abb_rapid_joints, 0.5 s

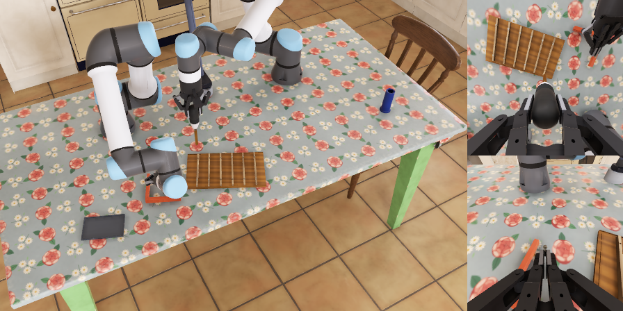R joints -7 29 98 73 97 -4, 460 -361 840, -80 -2 -60, -2 100 -1, 2. L joints 50 24 71 97 91 43, 393 -177 1034, 3 -1 -100, -12 -99 1, 36. Camera 1603 -565 2151, -62 28 -73, 42 91 -1
T_ROB_R: MoveAbsJ [-6.7,28.6,97.5,73.3,96.7,-4.3], vmax, fine, tool0;
T_ROB_R: g_MoveTo 2.4;
T_ROB_L: MoveAbsJ [49.8,24.4,71.2,97.0,90.9,43.0], vmax, fine, tool0;
T_ROB_L: g_MoveTo 35.7;

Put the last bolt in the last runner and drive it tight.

T_ROB_R: MoveAbsJ [-16.8,30.4,102.4,65.2,70.8,7.7], vmax, fine, tool0;
T_ROB_R: g_MoveTo 3.3;
T_ROB_L: MoveAbsJ [49.9,24.4,71.1,96.8,90.9,43.0], vmax, fine, tool0;
T_ROB_L: g_MoveTo 27.0;
